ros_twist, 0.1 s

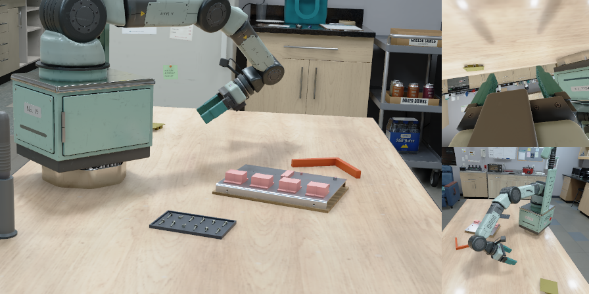R -109 462 84, -43 -67 -60, 84 -55 1, 86. Camera 1439 -890 502, -71 66 -24, 67 74 4

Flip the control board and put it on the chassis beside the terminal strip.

twist: {linear: {x: -0.238, y: -0.003, z: 0.002}, angular: {x: -0.16, y: 0.18, z: -0.55}}
gripper: {position: 0.086}
